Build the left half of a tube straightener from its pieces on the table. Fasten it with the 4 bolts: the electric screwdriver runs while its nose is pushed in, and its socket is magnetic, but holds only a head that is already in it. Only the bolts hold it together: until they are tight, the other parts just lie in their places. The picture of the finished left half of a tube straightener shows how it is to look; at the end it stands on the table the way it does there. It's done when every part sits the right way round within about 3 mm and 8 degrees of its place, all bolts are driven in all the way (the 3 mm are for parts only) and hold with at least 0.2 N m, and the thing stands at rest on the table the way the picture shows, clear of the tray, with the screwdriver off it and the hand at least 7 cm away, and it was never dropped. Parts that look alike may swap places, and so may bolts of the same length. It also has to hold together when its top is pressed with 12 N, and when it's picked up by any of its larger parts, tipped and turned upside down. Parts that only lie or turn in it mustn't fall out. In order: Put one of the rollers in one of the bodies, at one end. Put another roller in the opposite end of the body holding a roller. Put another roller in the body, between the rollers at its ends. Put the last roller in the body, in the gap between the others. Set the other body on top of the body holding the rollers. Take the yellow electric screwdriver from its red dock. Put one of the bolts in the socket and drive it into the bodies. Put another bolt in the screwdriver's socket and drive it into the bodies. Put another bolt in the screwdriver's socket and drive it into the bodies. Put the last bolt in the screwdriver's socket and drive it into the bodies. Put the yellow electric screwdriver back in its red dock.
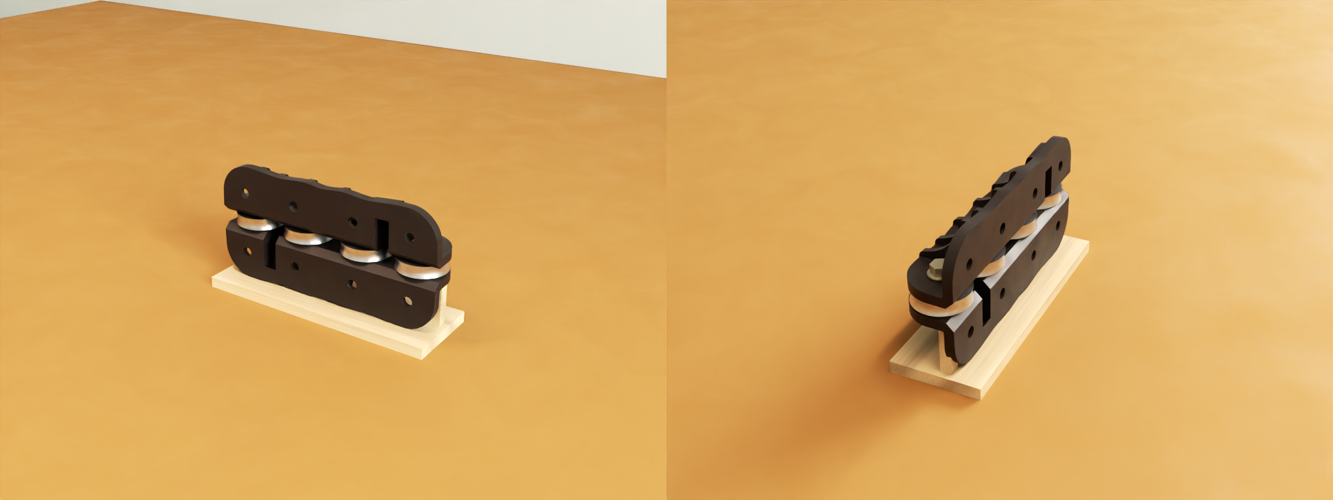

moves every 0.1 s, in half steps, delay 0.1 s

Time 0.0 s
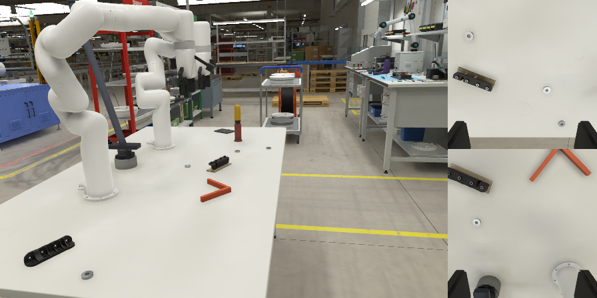C516 R467538587500600500481500402089e374487537 L478542668500600500519500598089e412492751

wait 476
R500504503500502500460
R498514510500506500460
R495530518500512500460
R492548530500520500500
R490560539500526500461
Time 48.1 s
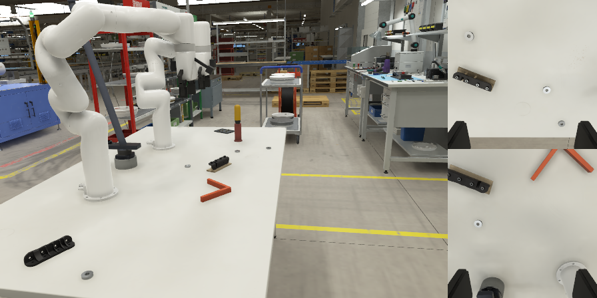C516 R466541589500600500476500403083e374487537 L478542668500600500519500598089e412492751

R489570546500530500500
R487578551500534500500
R486580555501534499500
R486580555501534499500
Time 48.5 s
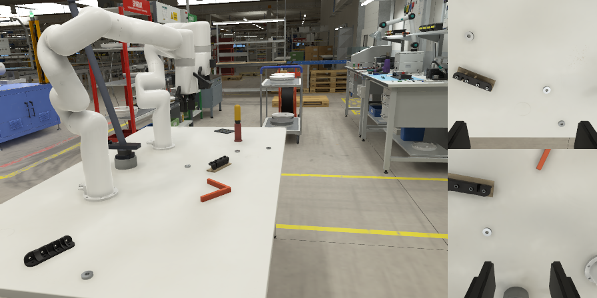C516 R464556598499600500456499410046e375486541 L478542668500600500519500598089e412492751

R489580552501536499500
R487582553501536499500
R486580552501534499500
R484580553501534499500
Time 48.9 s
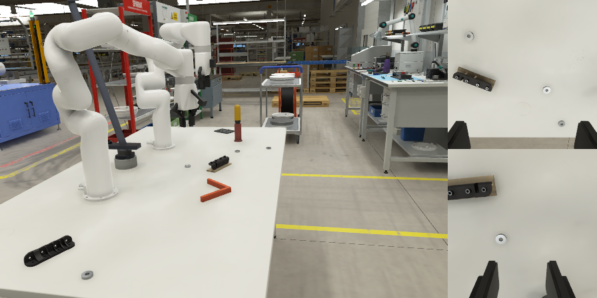C516 R461573610500600500434499425044e379485547 L478542668500600500519500598089e412492751

R486580555501534499500
R486584558501536499500
R486584555501534499500
R490578548501528499500
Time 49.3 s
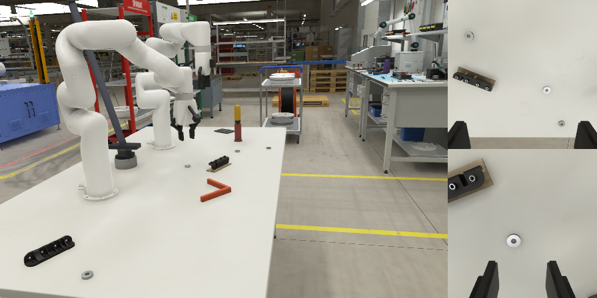C516 R458591622499600500417499445044e387484557 L478542668500600500519500598089e412492751

R492576535501522499500
R498566521501516499500
R497562514501508499500
R498554507501504499500
